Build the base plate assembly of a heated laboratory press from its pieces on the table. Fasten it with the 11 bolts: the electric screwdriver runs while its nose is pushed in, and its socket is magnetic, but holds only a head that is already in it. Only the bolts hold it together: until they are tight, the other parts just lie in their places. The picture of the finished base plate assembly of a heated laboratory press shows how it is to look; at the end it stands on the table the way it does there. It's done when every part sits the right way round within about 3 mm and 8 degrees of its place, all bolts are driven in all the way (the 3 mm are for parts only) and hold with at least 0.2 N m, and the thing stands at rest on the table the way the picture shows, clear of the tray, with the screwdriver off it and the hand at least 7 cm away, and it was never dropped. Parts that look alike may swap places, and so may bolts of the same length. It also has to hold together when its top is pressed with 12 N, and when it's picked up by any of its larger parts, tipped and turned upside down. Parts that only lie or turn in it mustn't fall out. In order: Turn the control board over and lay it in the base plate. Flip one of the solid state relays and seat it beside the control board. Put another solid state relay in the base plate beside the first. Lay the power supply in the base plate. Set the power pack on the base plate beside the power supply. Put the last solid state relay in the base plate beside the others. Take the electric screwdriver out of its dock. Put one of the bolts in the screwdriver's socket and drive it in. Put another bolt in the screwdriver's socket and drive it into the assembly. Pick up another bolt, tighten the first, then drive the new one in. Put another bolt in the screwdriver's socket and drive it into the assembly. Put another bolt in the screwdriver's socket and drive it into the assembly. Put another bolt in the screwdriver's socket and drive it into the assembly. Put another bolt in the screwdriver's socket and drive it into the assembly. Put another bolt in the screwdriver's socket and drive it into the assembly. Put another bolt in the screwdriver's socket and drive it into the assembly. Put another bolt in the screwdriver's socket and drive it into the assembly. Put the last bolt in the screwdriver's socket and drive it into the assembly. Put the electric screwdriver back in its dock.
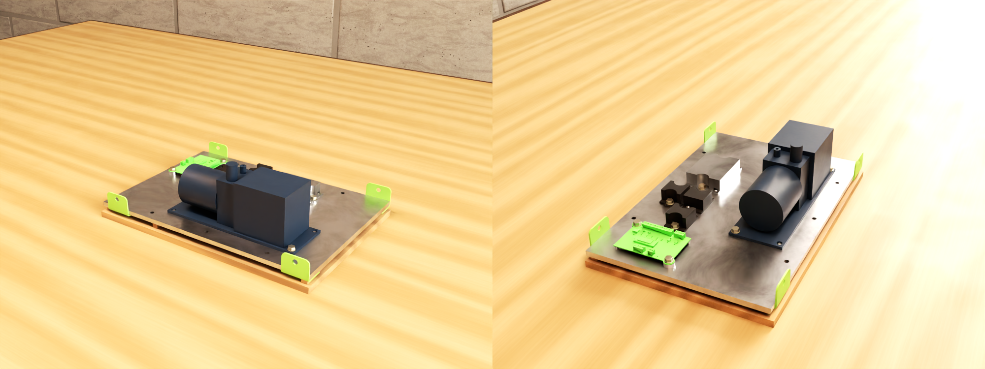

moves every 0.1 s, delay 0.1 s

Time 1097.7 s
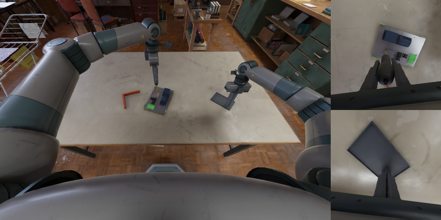C557 R613661368499598480600501499002e645586304 L487623394500600499513499401034e420557342 E499556

R500485500 L499490499
R499475500 L499481499
R499469499 L499470498
R499470498 L499465498
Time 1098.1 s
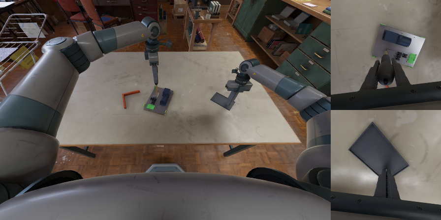C557 R613658368499598480600501499001e645584303 L487622394500600499513499401034e419556341 E499556

R500477498 L499467498
R499486499 L499474499
R500493499 L499480499
hold
